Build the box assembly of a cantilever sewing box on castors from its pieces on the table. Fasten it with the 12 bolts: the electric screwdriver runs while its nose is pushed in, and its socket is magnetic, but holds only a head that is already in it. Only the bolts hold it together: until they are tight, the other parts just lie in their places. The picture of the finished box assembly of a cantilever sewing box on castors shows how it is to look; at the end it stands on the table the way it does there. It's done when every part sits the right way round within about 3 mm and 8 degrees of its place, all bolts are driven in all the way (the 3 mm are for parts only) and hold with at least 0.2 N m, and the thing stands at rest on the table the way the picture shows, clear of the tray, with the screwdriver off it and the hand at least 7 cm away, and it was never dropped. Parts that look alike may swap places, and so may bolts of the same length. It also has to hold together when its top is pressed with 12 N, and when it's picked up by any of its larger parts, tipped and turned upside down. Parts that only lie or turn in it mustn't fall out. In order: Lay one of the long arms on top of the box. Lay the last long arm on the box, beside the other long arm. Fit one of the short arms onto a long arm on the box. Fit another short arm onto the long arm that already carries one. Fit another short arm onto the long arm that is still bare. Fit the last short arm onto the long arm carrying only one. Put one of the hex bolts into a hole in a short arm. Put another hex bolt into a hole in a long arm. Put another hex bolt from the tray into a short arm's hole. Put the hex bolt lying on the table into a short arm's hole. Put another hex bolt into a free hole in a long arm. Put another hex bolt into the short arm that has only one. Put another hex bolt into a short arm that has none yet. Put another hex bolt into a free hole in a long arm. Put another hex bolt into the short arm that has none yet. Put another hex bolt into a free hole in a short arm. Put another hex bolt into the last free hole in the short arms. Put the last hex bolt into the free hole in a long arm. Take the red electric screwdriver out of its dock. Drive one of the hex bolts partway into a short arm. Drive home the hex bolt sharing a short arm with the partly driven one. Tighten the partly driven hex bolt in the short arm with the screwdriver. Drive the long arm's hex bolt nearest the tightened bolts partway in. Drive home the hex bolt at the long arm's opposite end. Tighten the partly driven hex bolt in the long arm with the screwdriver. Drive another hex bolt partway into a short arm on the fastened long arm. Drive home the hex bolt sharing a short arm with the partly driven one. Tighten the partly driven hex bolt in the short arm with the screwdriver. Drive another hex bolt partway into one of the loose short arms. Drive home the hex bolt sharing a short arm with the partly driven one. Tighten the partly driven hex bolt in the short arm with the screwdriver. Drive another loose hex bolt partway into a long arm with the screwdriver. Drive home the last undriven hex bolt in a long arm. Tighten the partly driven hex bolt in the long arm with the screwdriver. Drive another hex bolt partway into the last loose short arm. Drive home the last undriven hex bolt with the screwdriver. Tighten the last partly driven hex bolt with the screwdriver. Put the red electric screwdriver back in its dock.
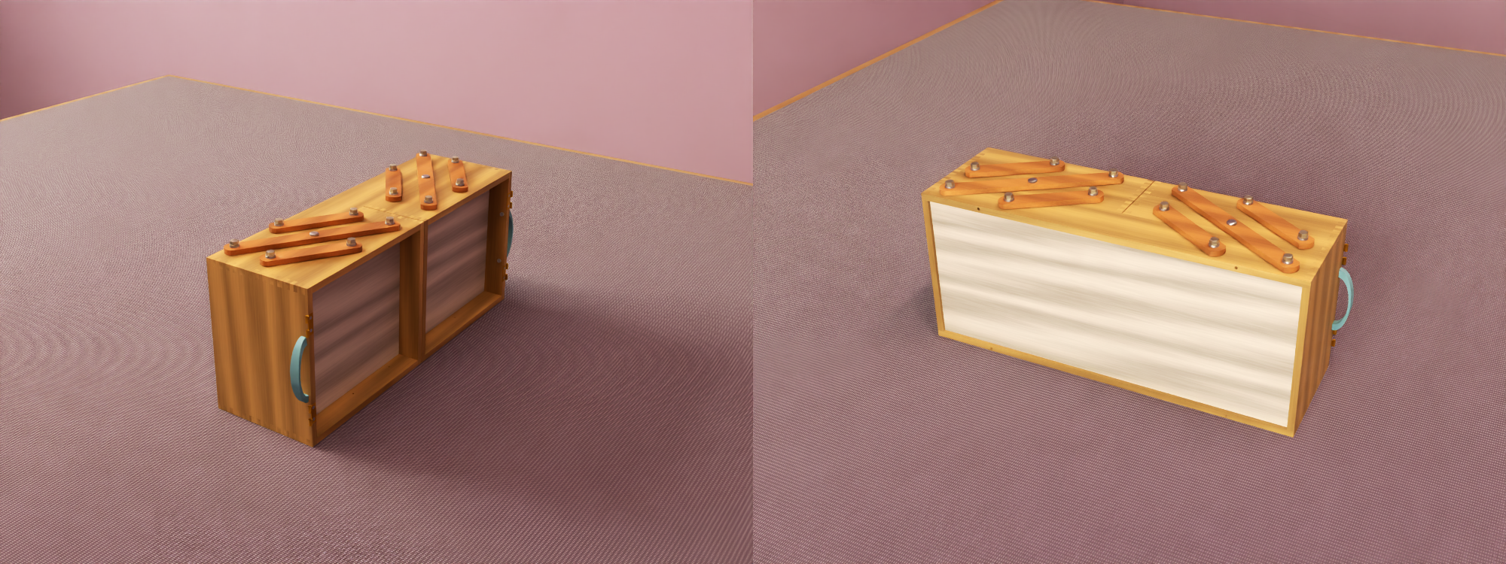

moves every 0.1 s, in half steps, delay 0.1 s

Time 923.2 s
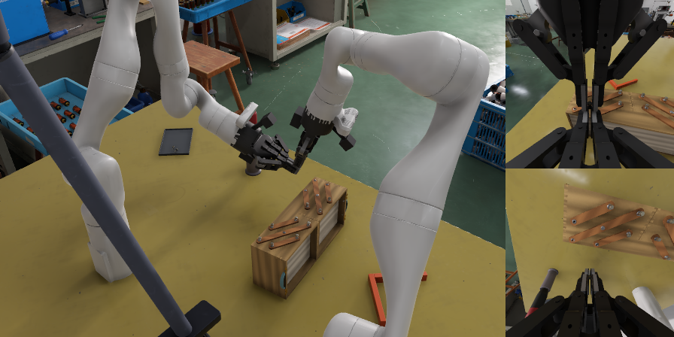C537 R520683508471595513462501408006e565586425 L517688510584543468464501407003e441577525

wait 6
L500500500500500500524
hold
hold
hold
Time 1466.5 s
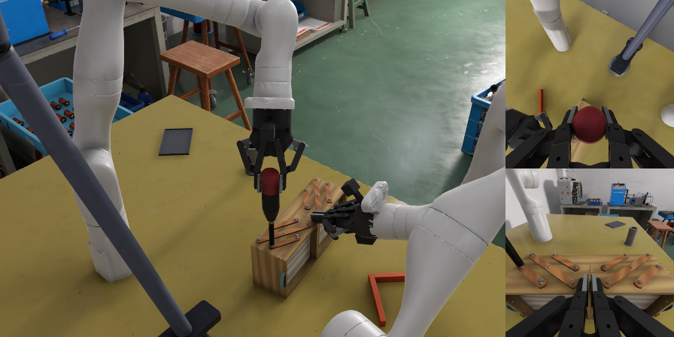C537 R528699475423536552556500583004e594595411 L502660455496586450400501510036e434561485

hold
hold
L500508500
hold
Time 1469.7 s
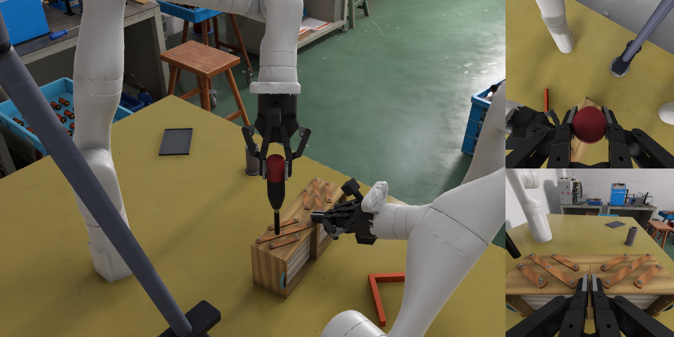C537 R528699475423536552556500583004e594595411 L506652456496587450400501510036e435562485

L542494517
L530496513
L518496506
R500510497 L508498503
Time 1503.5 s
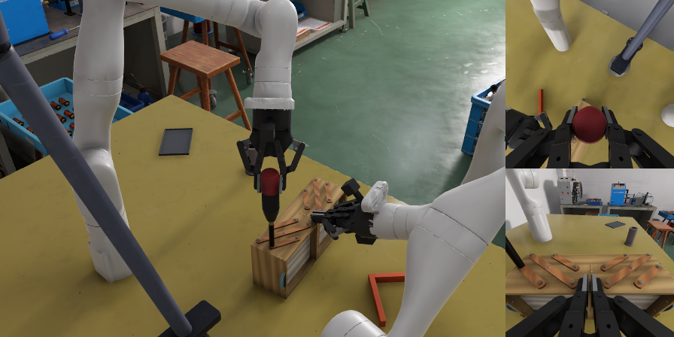C537 R528699475423536552556500583004e594595411 L502660455496586450400501510036e434561485

hold
hold
R500510497
hold
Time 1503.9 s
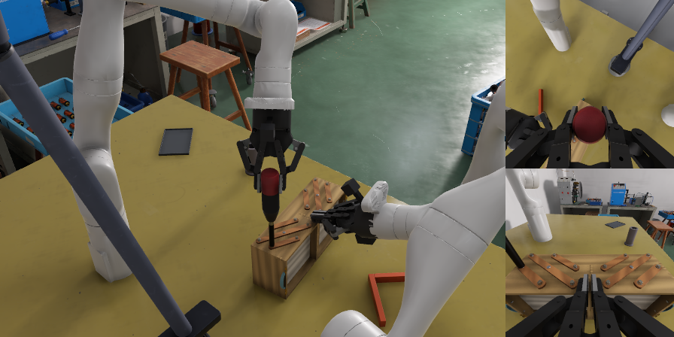C537 R528699475423536552556500583004e594595411 L502660455496586450400501510036e434561485

hold
R501508498
hold
R500510497
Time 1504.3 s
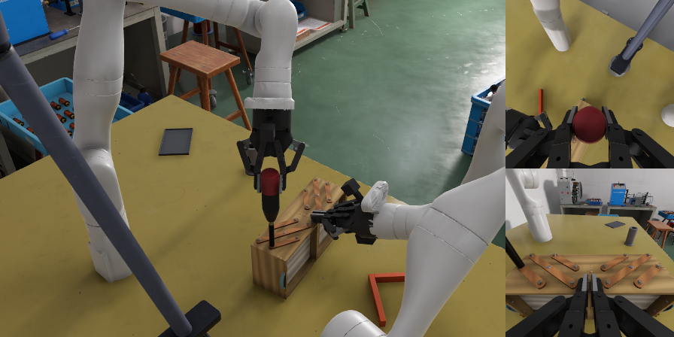C537 R528699475423536552556500583004e594595411 L502660455496586450400501510036e434561485

R500508497
R500510497
R500508497
R500510497
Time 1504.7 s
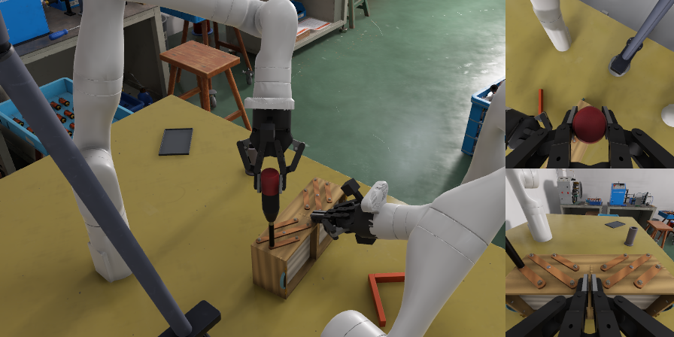C537 R528699475423536552556500583004e594595411 L502660455496586450400501510036e434561485

R501508498
R500510497
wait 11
L499496502
L499490502
R500508497 L500480500
R500510497 L500466500
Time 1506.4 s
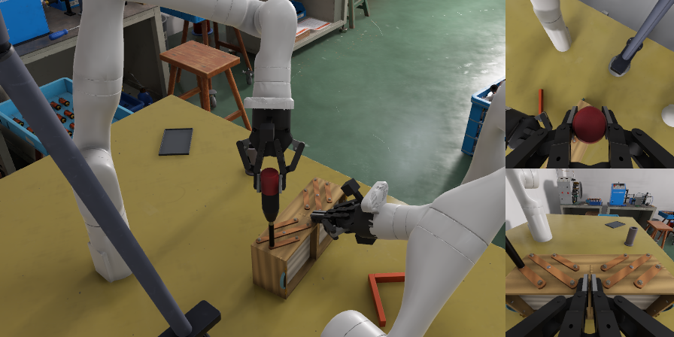C537 R528699475423536552556500583004e594595411 L502660455497586449400502509036e433561485

L499466512503506500500
L498470526502512497500
L498480549504520498500
L495492566505528496500
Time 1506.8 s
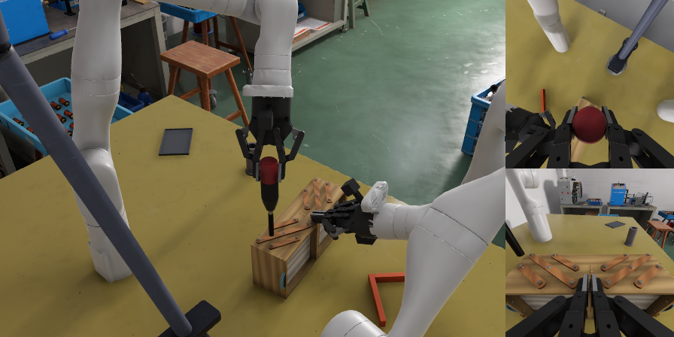C537 R528699475423536552556500583004e594595411 L502653457495587451401502514036e432561485

L492502577507534498500
L489504580508534496500
L490506583508536496500
L489510587508536496500
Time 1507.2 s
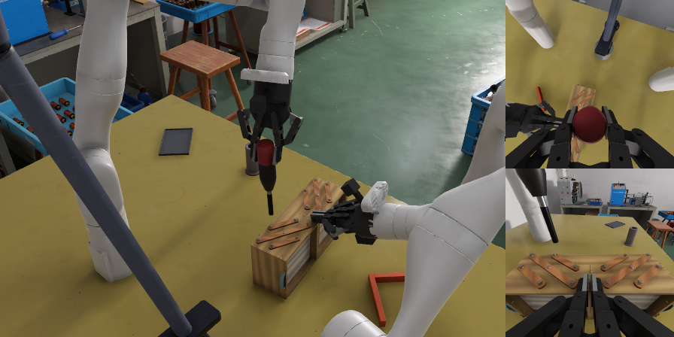C537 R528699475423536552556500583003e594595411 L500653472488590458407504535036e436562489

L488512589507538498500
L488510589507538498500
L490510588506538499500
L493510585506536499500
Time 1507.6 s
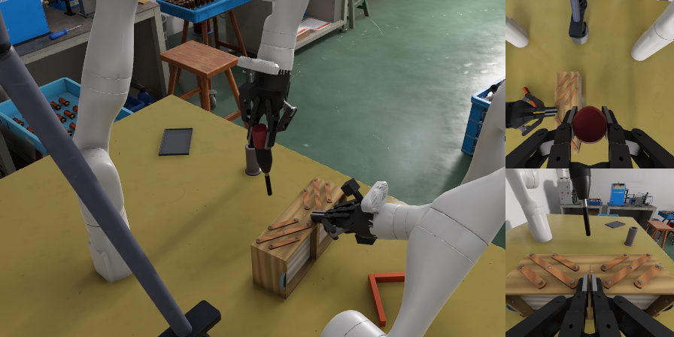C537 R528699475423536552556500583004e594595411 L497655490480592466420504559036e441565494

L494510586504536501500
L492510587504538501500
L490510588503538502500
L489508587503538502500
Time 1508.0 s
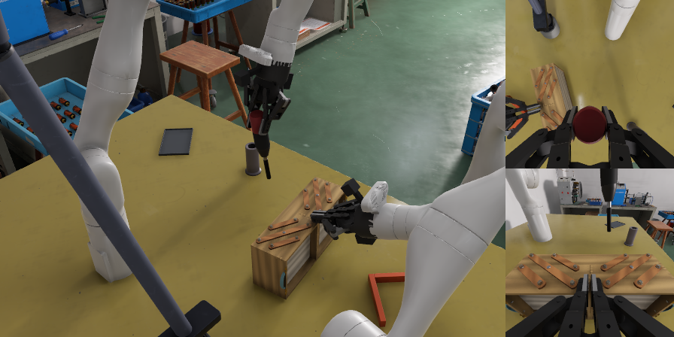C537 R528699475423536552556500583004e594595411 L495657508472593475438502579036e446568500

R501506498 L490508586502538504500
R500508497 L491508581502538504500
L491508581502536504500
L490508586501538506500
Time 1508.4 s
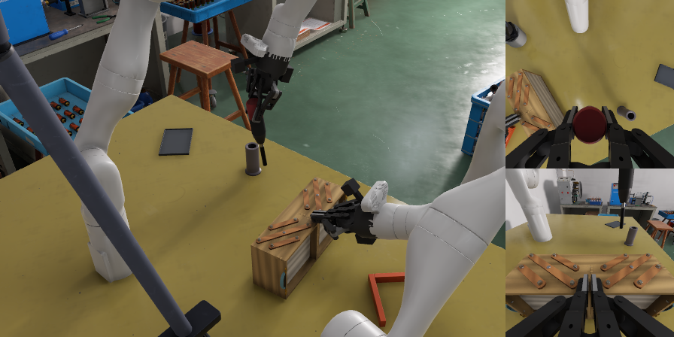C537 R528699475423536552556500583004e594595411 L493659526465592485462500593036e450572507

L489508590500538507500
L489508590500538507500
L489508590501538508500
L490508588500538510500
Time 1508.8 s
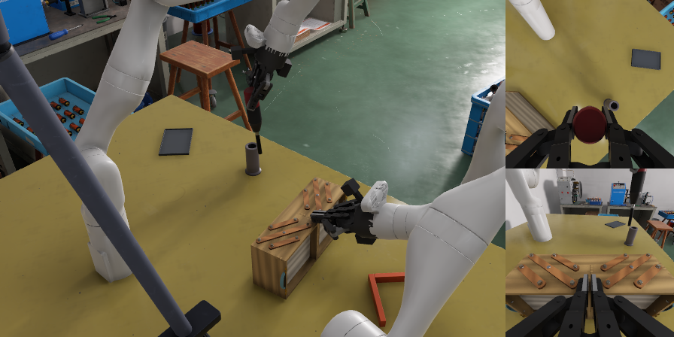C537 R528699475423536552556500583004e594595411 L490661544458591495489500599036e454577514

L492510580500534510500
L493516568500528507500
L497532550499522504500
L496546535499516504500e505516524
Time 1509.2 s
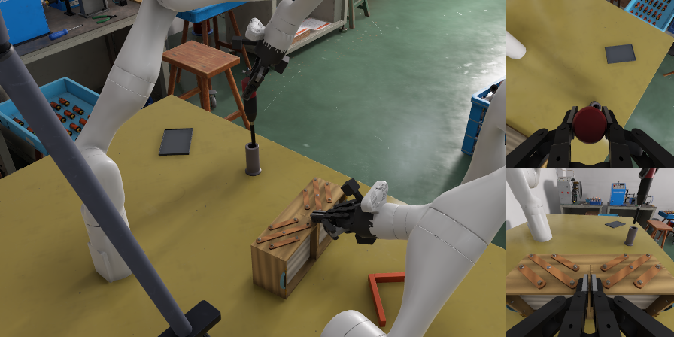C537 R528699475423536552556500583004e594595411 L488664561452588505513501599036e458582520

L497560518
L500564507502504501500
L502564501
L503558500
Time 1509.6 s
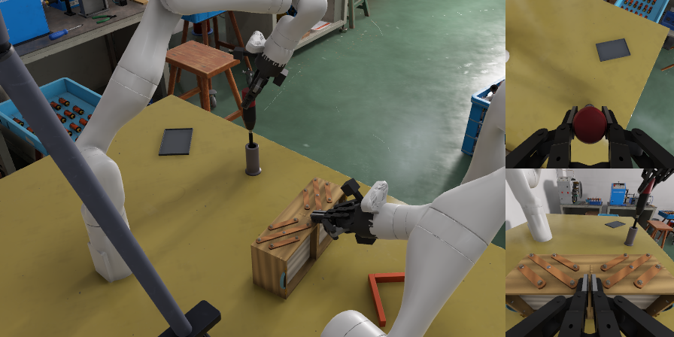C537 R528699475423536552556500583004e594595411 L488676566451587509520502598036e460586524

R500510497 L504548498
L502542497
L500532497
L500520500
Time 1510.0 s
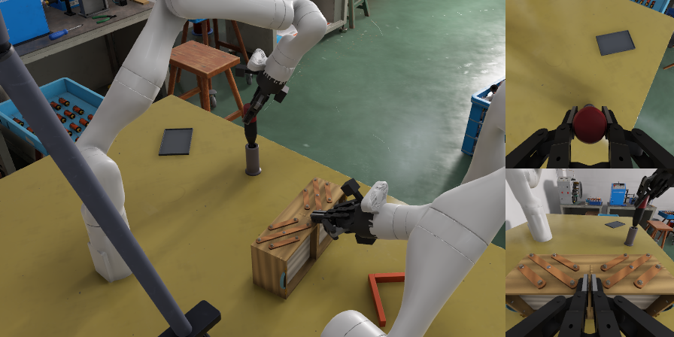C537 R528699475423536552556500583004e594595411 L488687566451587509520501598036e462589526

L500512500
L500508500
L500506500
L500504503
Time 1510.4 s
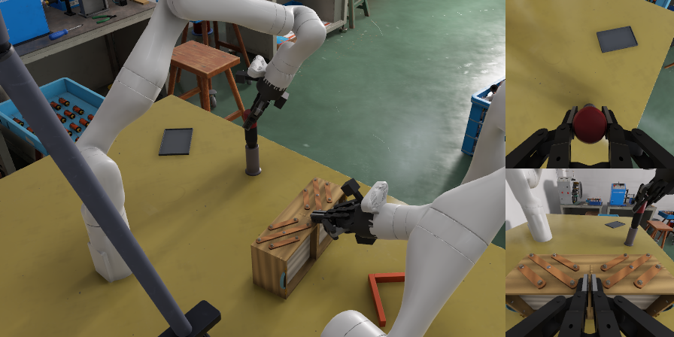C537 R528699475423536552556500583004e594595411 L488691566451587509520501598036e463590527

hold
L499502502
hold
hold
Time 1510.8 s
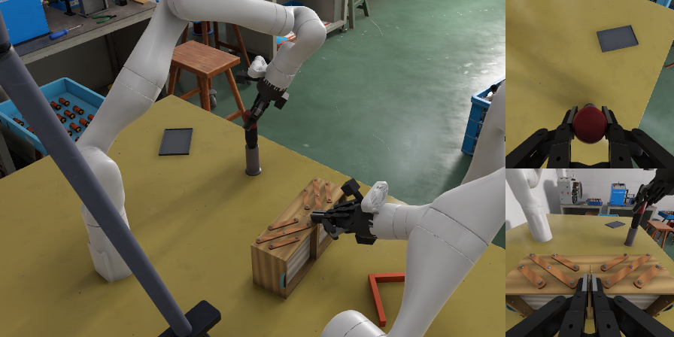C537 R528699475423536552556500583004e594595411 L488691566451587508520502598036e463590527

hold
R501508498
R501510498
hold
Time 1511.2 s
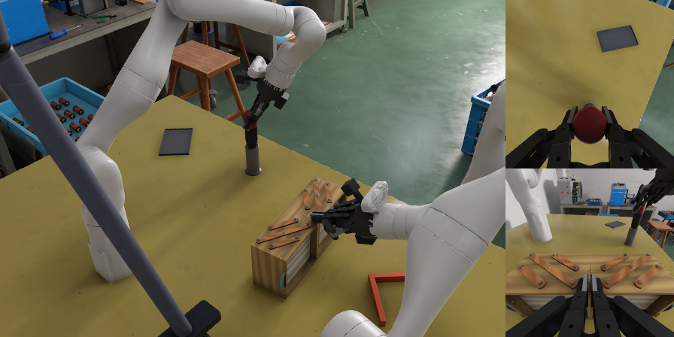C537 R528699475423536552556500583004e594595411 L488691566451587509520502598036e463590527

R500510497
hold
hold
R501510498498500499505 L499504502500500500523
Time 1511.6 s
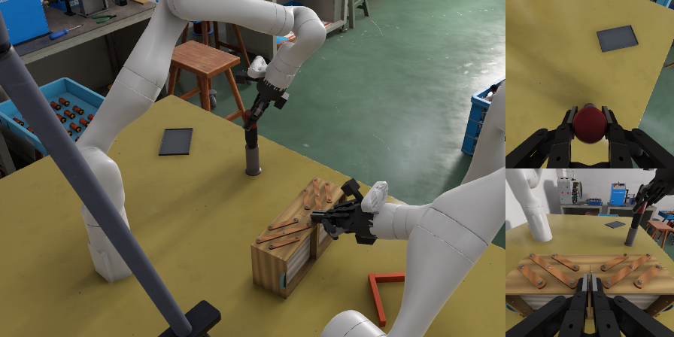C537 R528699475423536552556500583004e594595411 L488691566451587509520502598036e463590527

hold
hold
R500510497
R498508496 L503496500
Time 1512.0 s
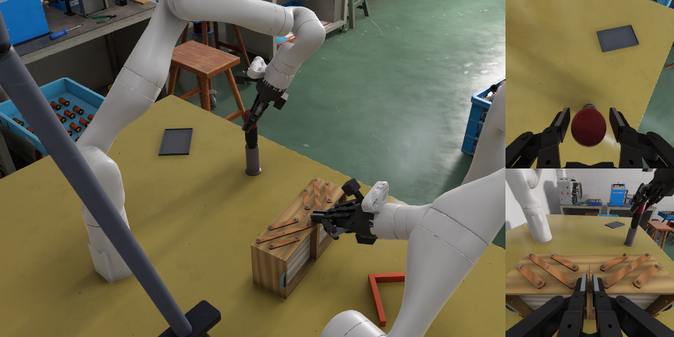C537 R528699475423536552556500583007e594595411 L488692566451587508520502598059e463590527

R498504496 L506490499
R500494497 L512482497
R504480495 L519472495
R512466491 L525458494
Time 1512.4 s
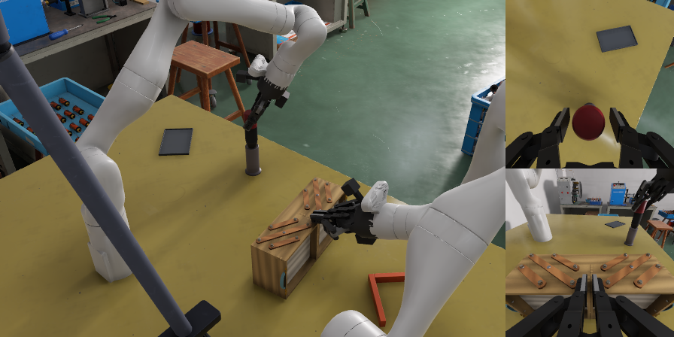C537 R528699475423536552556500583007e594594411 L489690566451587509520502598059e463590527

R525466481 L526440495
R541472473 L525430497
R559482462 L522430497
R570488455 L518440496
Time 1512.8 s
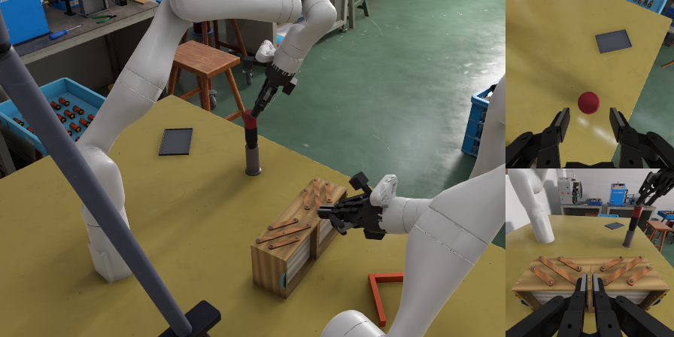C537 R533693471423537552556500583007e591588405 L494678565451587509521502598059e464589524

R569492452 L510454497
R559494459 L504472498
R542498472 L501488498
R523498483
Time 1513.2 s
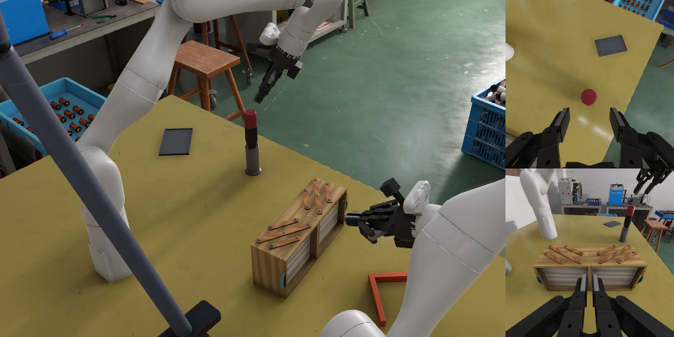C537 R547690462423537552556500583007e595587397 L497668564451587509520502598059e465589523

hold
R503500500
hold
hold
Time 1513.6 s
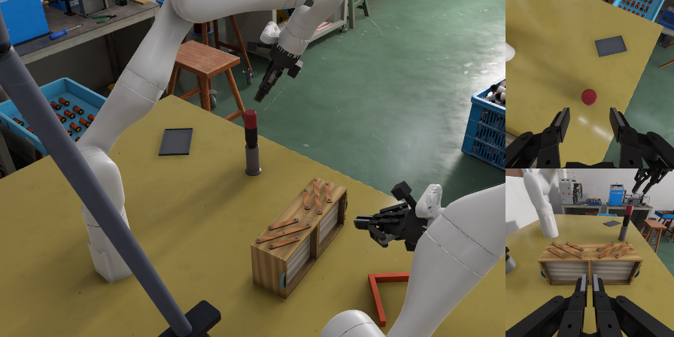C537 R550690459423537552556500583007e596587395 L497667564451587509521502598059e466589522

hold
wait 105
R500500500500500500540
R500500500500500500540
R500500500500500500540
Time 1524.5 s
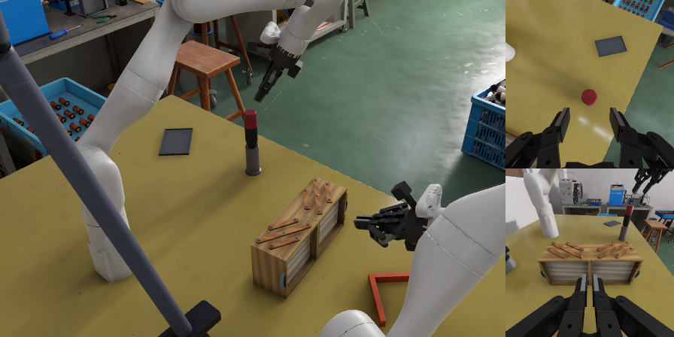C537 R550690460423537552556500583007e596587395 L497667564451587509520502598059e466589523

R500500500500500500540
R500500500500500500519
hold
hold
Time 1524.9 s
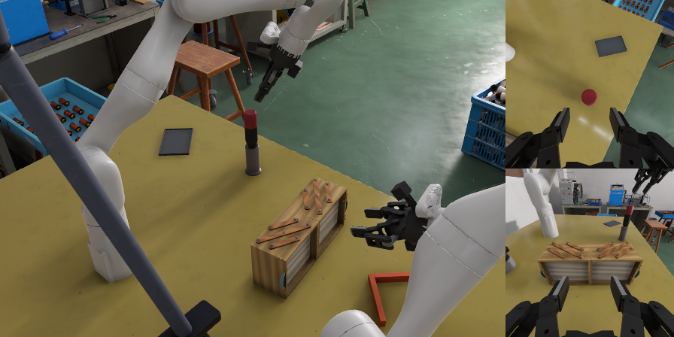C537 R550690460423537552556500583060e596587395 L497667564451587509520502598059e466589523

hold
hold
hold
hold
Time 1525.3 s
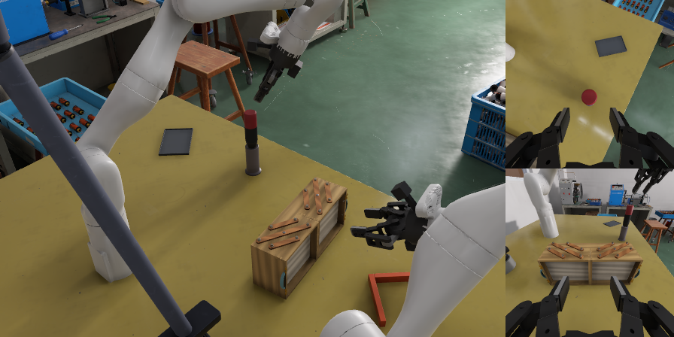C537 R550690460423537552556500583060e596587395 L497667564451587509520502598059e466589523

hold
hold
hold
hold
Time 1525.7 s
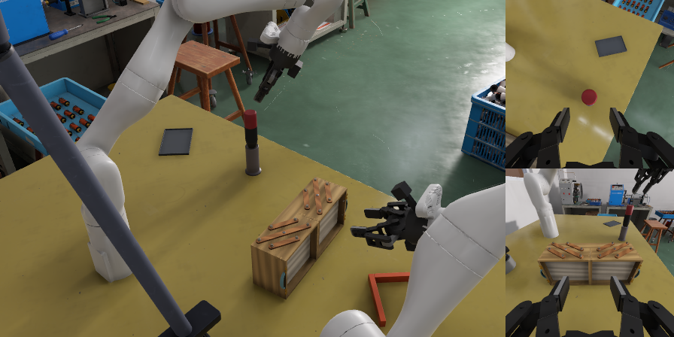C537 R550690460423537552556500583060e596587395 L497667564451587509520502598059e466589523

done
